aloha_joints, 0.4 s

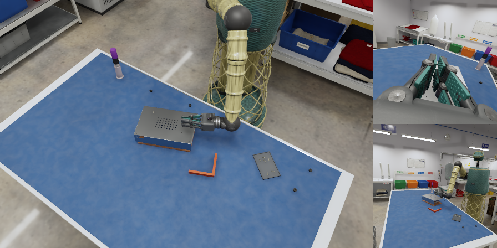R joints 115 -8 2 91 101 89 -20, 776 -365 951, -3 -100 -5, -100 3 -8, 6. Torso joints 651. Base. Camera 1654 -296 2132, -59 -4 -81, -6 100 -1
[2.011, -0.133, 0.026, 1.583, 1.756, 1.554, -0.343, 0.05, 0.651, 0.000, 0.000, 0.000]

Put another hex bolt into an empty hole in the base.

[1.968, -0.119, 0.022, 1.521, 1.809, 1.597, -0.348, 0.03, 0.652, 0.000, 0.000, 0.000]
